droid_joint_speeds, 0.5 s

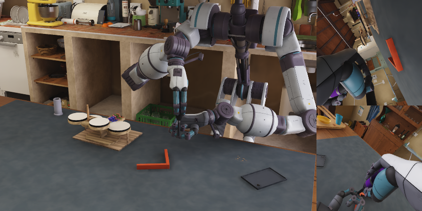R joints 84 29 -44 109 43 -91 33, 766 -40 1001, 1 2 -100, 94 34 2, 24, tips 21 37 152, 33 80 154, 9 82 154. L joints 54 28 -48 111 -11 -25 -34, 774 -43 885, 99 2 -13, -3 99 -11, 0, tips 27 -50 134, 29 -64 135, 9 -55 83. Torso joints 419. Base. Camera 2017 472 1547, -84 -41 -37, -44 90 0

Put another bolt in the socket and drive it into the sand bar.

[0.00, 0.00, 0.00, 0.00, 0.00, 0.00, 0.00, 0.92, 0.000, 0.000, 0.000, 0.000, 0.000, 0.000, 0.000, 0.000, 0.000, -0.05, -0.02, 0.05, -0.02, -0.04, 0.09, 0.07, 1.00, 0.001, -0.004, 0.000, 0.000, 0.000, 0.000, 0.000, 0.000, 0.000, -0.001, 0.000, 0.000, 0.000]
